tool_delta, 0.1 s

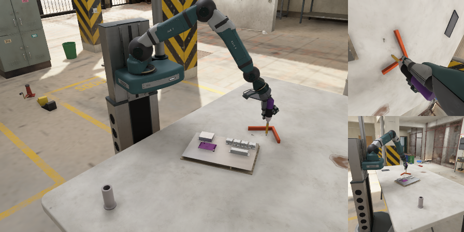R 467 679 1221, 53 52 -67, 30 62 72, 0, tips 71 93 78, 22 51 86, 5 42 73. Base. Camera 815, -2 48 88, 100 4 0

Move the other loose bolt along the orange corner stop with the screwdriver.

R502503501500500500500t494502502i500498494m500501494 B500500500
